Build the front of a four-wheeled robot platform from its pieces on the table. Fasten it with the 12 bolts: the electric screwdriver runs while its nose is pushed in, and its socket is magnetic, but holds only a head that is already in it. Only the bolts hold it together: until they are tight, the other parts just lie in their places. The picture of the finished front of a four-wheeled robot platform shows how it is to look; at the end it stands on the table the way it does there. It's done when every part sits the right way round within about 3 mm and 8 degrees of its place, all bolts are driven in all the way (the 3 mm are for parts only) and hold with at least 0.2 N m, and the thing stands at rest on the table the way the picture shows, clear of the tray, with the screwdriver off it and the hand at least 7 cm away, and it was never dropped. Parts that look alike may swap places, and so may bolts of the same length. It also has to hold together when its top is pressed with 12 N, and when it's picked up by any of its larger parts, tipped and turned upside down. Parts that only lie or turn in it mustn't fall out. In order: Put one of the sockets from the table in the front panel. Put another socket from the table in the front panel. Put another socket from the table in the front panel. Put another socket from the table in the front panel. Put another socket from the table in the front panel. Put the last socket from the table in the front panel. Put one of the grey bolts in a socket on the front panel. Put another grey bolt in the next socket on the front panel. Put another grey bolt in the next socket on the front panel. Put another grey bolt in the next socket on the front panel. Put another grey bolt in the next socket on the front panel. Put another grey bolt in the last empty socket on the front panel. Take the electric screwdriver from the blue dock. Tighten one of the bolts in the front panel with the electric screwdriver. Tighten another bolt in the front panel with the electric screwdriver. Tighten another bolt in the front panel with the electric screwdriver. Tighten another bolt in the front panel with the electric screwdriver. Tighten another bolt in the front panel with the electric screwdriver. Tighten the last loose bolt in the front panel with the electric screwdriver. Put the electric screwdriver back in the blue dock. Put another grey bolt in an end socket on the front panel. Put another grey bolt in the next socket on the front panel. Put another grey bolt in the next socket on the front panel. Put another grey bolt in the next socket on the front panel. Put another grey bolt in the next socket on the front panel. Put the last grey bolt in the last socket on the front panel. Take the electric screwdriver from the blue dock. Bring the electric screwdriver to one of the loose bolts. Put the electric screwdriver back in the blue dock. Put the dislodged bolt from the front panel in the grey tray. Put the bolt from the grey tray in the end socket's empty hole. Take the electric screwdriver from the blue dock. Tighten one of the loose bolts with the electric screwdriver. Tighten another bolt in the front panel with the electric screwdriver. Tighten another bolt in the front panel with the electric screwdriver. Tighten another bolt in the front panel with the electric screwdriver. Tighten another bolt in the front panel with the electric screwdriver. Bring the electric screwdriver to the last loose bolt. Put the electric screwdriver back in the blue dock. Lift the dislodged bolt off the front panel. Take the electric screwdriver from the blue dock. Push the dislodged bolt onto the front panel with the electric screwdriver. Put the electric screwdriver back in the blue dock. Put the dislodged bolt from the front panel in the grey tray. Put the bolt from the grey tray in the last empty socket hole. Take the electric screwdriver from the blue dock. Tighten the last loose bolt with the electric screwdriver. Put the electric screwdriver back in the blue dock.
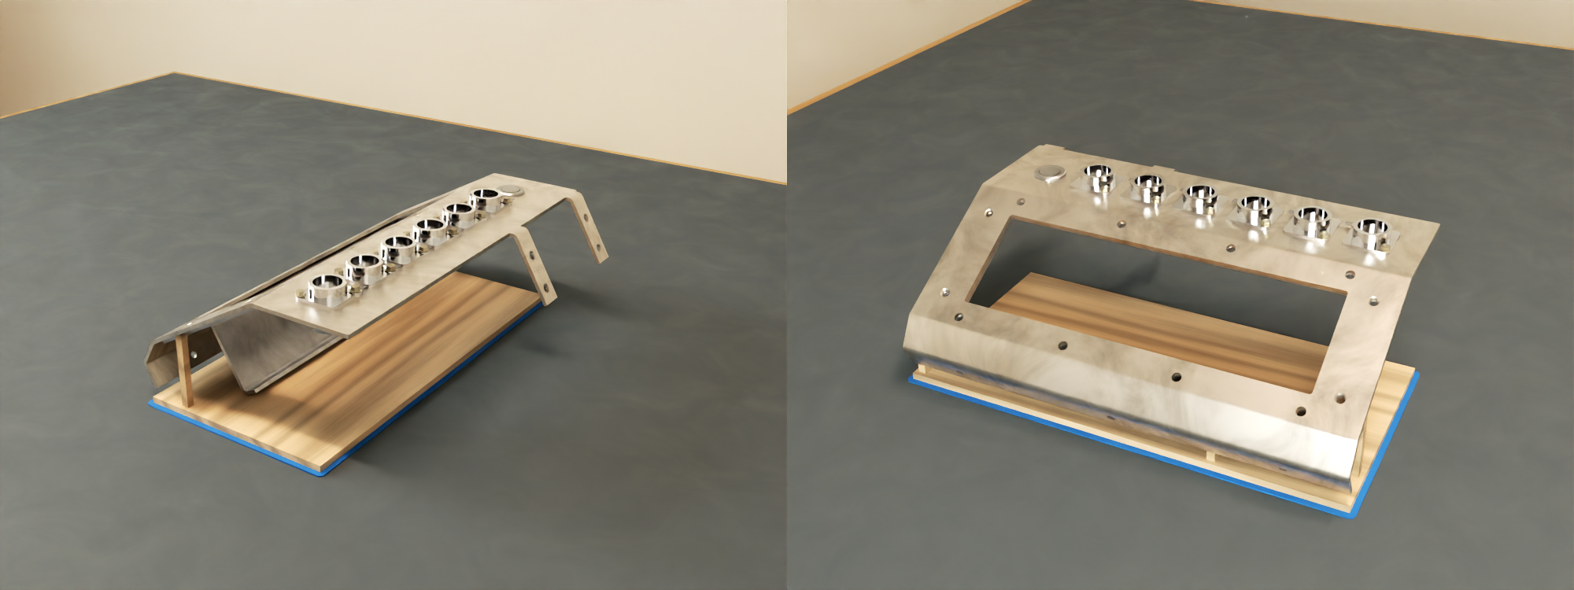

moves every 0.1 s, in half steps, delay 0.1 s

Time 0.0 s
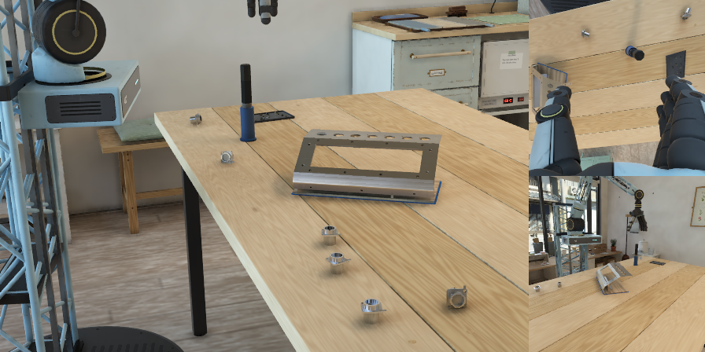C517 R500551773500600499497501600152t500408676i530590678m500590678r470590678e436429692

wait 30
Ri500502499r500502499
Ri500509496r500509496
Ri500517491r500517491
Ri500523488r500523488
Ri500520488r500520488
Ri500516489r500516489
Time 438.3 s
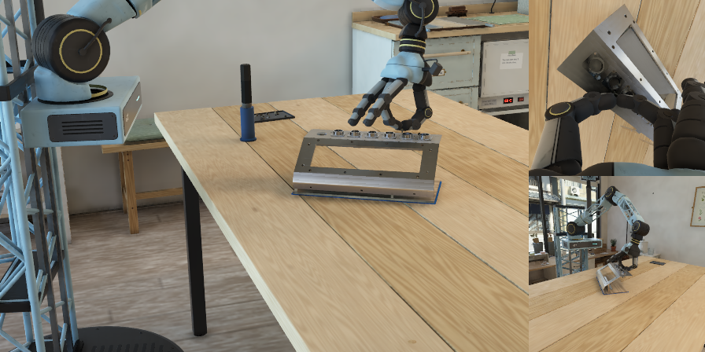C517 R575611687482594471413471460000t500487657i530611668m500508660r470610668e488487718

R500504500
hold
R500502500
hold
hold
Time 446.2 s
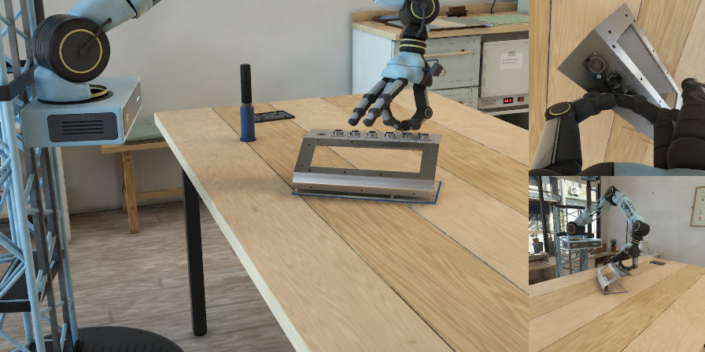C517 R575611687482594472413471460000t500487657i530611668m500508660r470610668e488488718

R500502497
R500504497
hold
R500502500
hold
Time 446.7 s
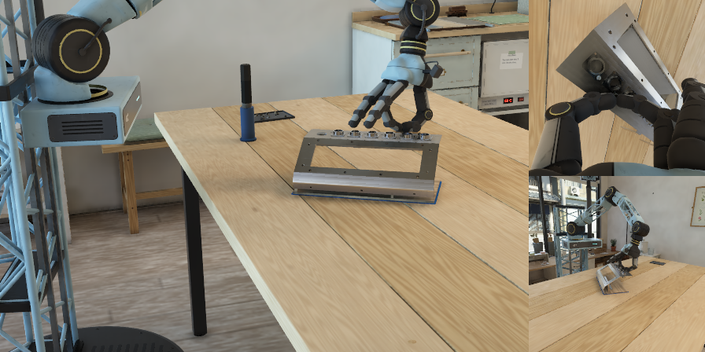C517 R575612686482594472413471460000t500487657i530611668m500508660r470610668e489488718

hold
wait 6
R498502499
hold
Rm500498499
Rt500501500m500499500
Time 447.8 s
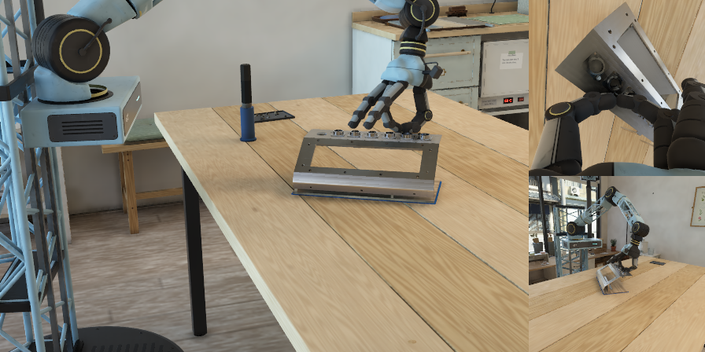C517 R575612686482594472413471460000t500487657i530611668m500508660r470610668e489488718

Rt500499500m500501500
hold
hold
Rt500497500i500505496m500504500r500505496
Rt500498500i500509494m500504500r500509494
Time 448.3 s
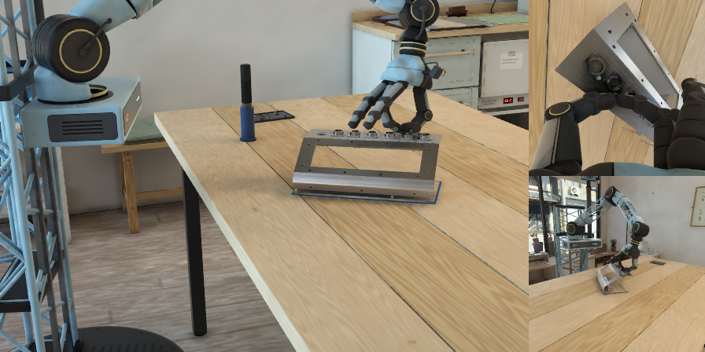C517 R575612686482594472413471460000t500487657i530611668m500509660r470610668e489488718

Ri500510492r500511492
Ri500508493r500509493
R500498500i500505495
R501496498i500504497r500505496
R501494498t500500501i500503498
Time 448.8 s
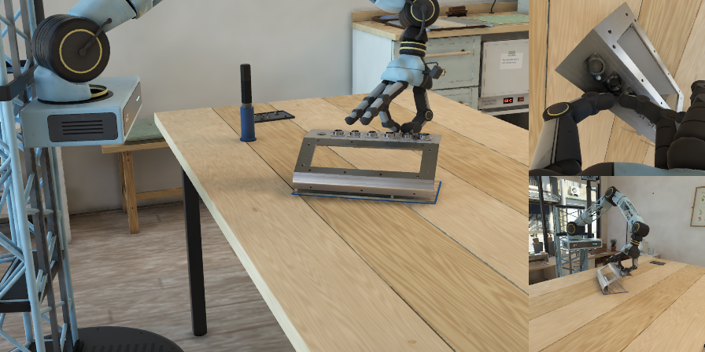C517 R575612686482594472413471460004t500485657i530622659m500513660r470620661e489488718

R500490500t500499501m500501501
R500486500t500498500m500502500
R498484499t500498500
R498490499
Rm500501500
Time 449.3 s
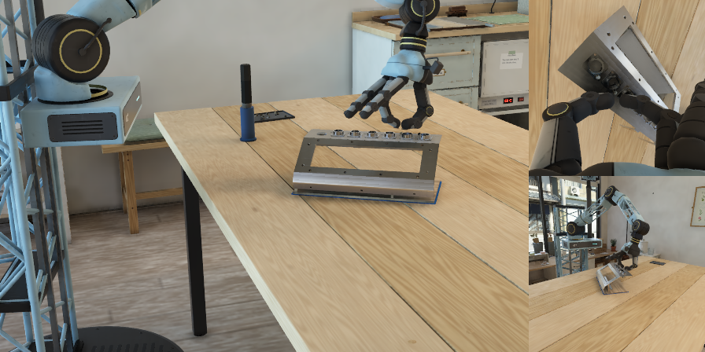C517 R575609686482594472413471460007t500484658i530625657m500514660r470625657e488487718

hold
R500498500
R500498500
hold
hold
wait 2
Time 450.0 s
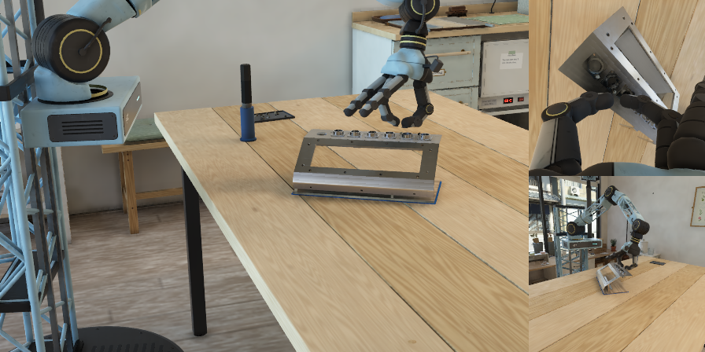C517 R575609686482594472413471460009t500483658i530625657m500515660r470625657e488486718

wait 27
R497498503
R492488516
R482480537
R470482564e471480522
R461490584500498500500
R456496593502490501500
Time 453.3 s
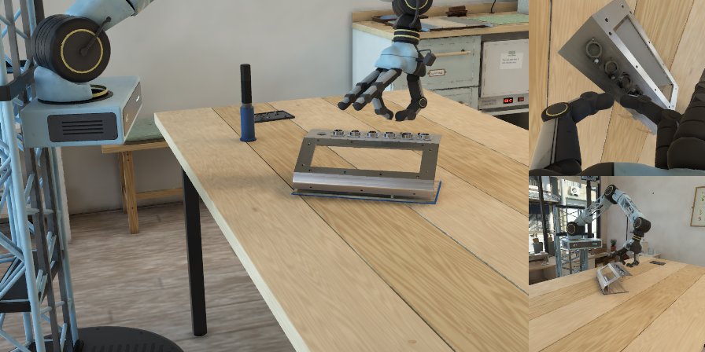C517 R571606694482594472413471460009t500483658i530625657m500515660r470625657e483483721

R453496594503482500500
R454500589506478499500
R455500588507476498500
R457502592508474499500
R457500595508470499500
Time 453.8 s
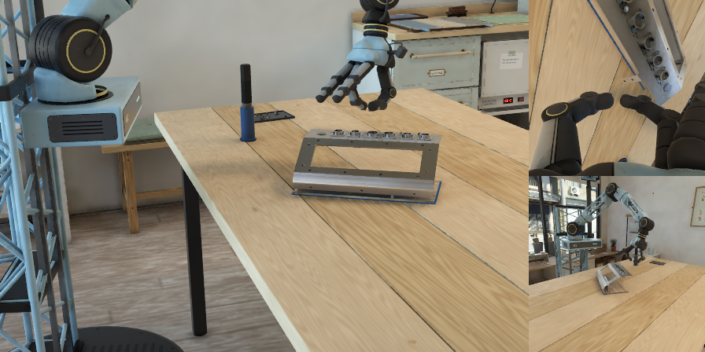C517 R559605719487595473420474446009t500483658i530625657m500515660r470625657e471476730

R456500593508468499500
R454502592510466501500
R456502591510466501500
R454504589509464502500
R451502590510464503500
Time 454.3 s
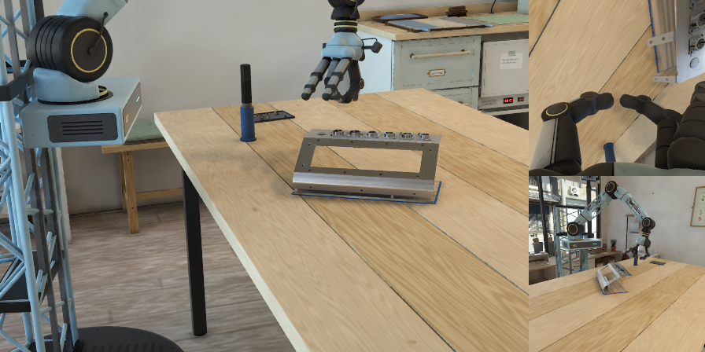C517 R547606744495597478441479422009t500483658i530625657m500515660r470625657e460471734

R451504590510462503500
R454506589510462503500
R454504592512462505500e490492499
R457504592512462505500
R461504590510462506500
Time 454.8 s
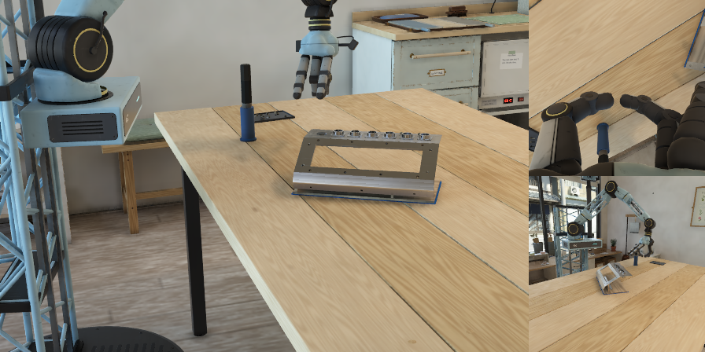C517 R534607769498599485473486405009t500483658i530625657m500515660r470625657e454468736

R459506593510462506500
R457508592509464508500
R456508591508464506500
R454514592508464506500
R454520589506466508500
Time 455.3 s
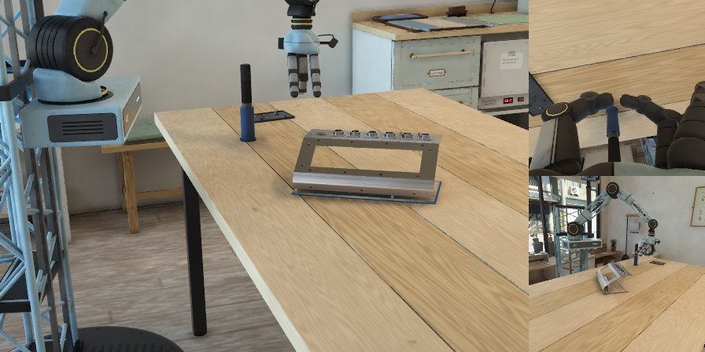C517 R523609794496600492508493401009t500483658i530625657m500515660r470625657e453471740

R457524586506468508500
R461528584506472508500
R462530586505474507500
R461534584505474507500
R458536585503478505500
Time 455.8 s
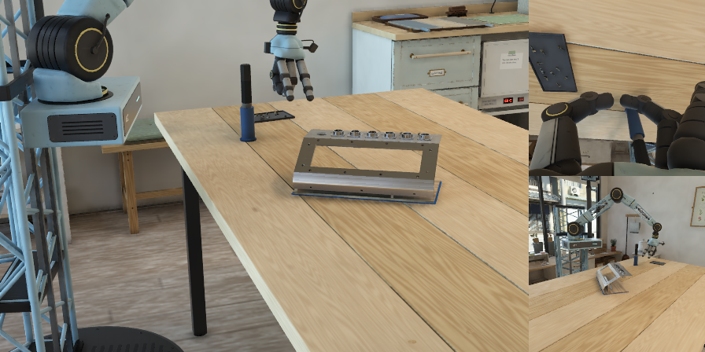C517 R511616818491599495537498407009t500483658i530625657m500515660r470625657e455480749

R458534587505484504500
R457532589503490503500
R457534586502494501500
R458538585
R460540579
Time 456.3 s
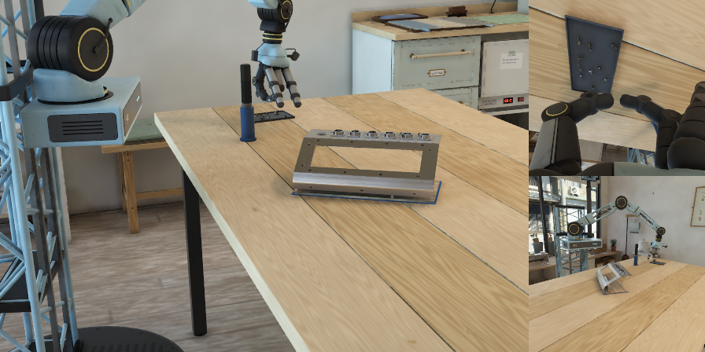C517 R499625841488599495550501413009t500483658i530625657m500515660r470625657e453496762

R468540570
R479534547
R488526527
R497514510
hold
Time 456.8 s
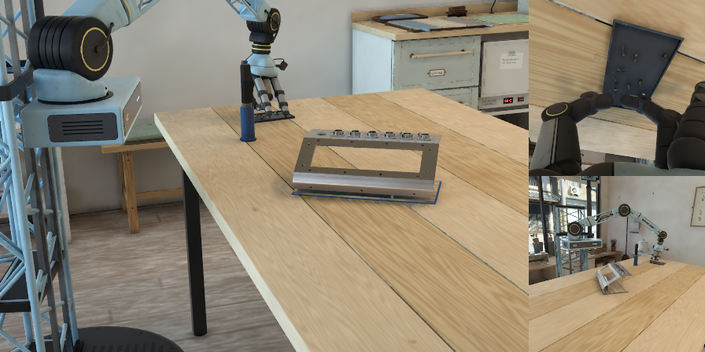C517 R492635857489599495550501413009t500483658i530625657m500515660r470625657e450510772

hold
hold
hold
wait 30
R501502498
R501510498t500501499i500497502m500498499r500497503
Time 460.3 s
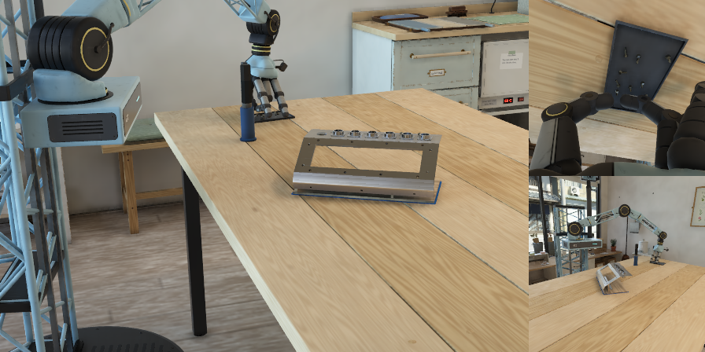C517 R492635857489599495550502413009t500483658i530625657m500515660r470625657e450510772

R503516500i500495504r500495504
R502516501500502500500i500494505r500495505
R500512500t500501500i500494505r500496503
R498508499i500494504r500495504
R500504500i500496503
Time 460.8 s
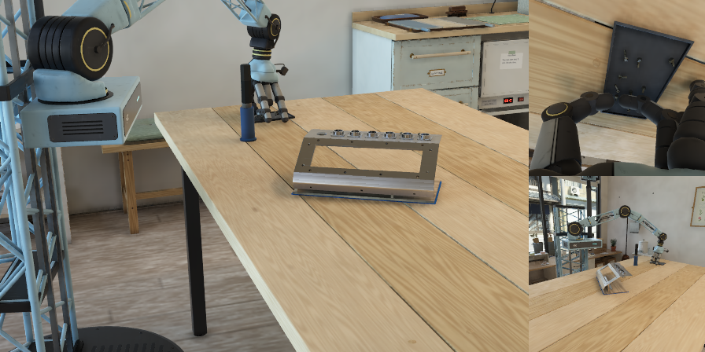C517 R492639857488599495549502413006t500484657i530619662m500513659r470620661e451513773

Rt500501500i500496503r500496503
Rm500499500r500497502
R498502499
Rt500499501i500503498m500501501r500506495
R500502500t500500501i500508494m500501501r500511492
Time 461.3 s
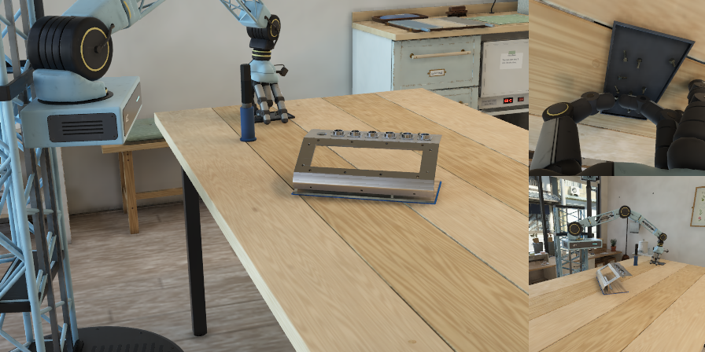C517 R492639857489599495549501413005t500485657i530618662m500513659r470614665e450513773

hold
hold
Rt500499501i500501499
hold
hold
Ri500501499
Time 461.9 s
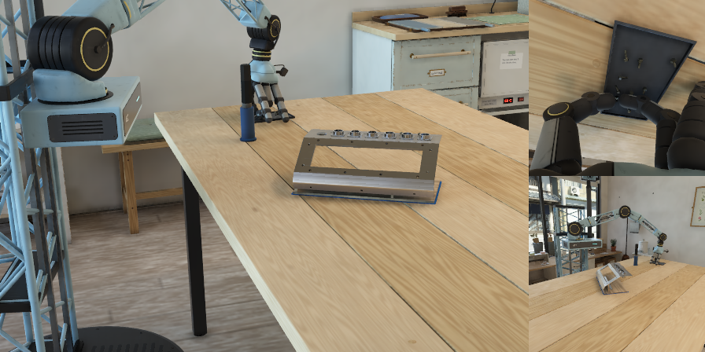C517 R492639857489599495549502413005t500485657i530624658m500513660r470624657e451513773

Rt500499502
Rt500498502
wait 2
Rt500502501i500501499m500497500
Rt500504500m500495500
hold
Rt500504500m500495500
Rt500499500m500498499
Rt500500499i500499500r500496503
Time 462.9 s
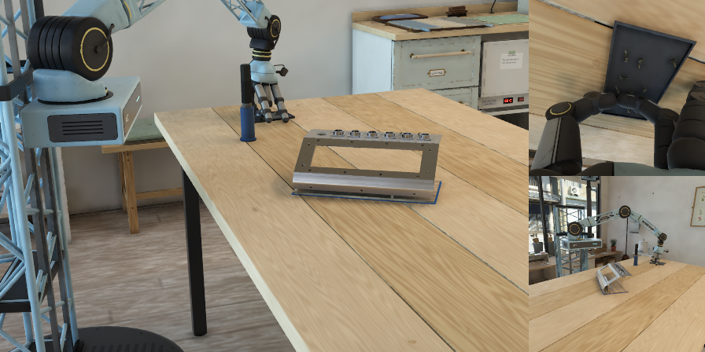C517 R492639857489599496549502413000t500488658i530623659m500510661r470624657e451513773

Ri500498502m500498498r500494505
Ri500498502r500494505
Ri500498501r500496504
Rr500495504
Ri500498502
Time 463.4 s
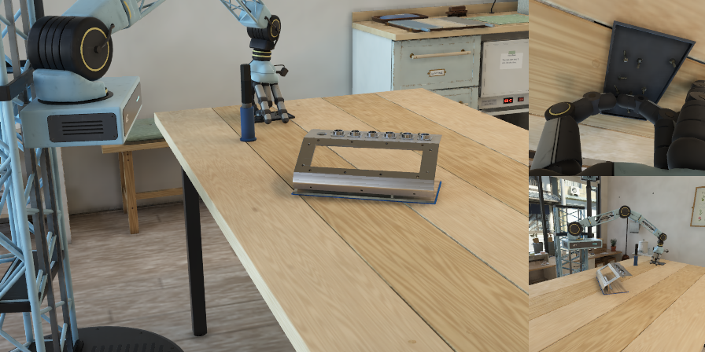C517 R492640857489599495549501413000t500487657i530621660m500510660r470619662e451513773

Ri500494505r500497502
Ri500493505r500499501
R498500499i500496503
R498498496i500496503
R495496491500500500500i500495504
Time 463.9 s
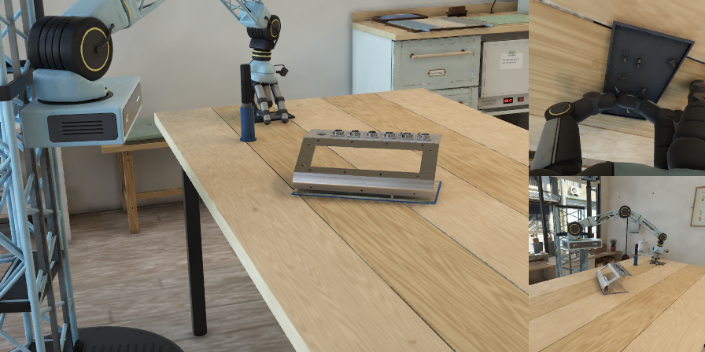C517 R492639857489599495549501413000t500487657i530619661m500510660r470615665e450513773

R494498485498500499500
R494498485496500499500
R496498486
R498502490498500499500
R499502494
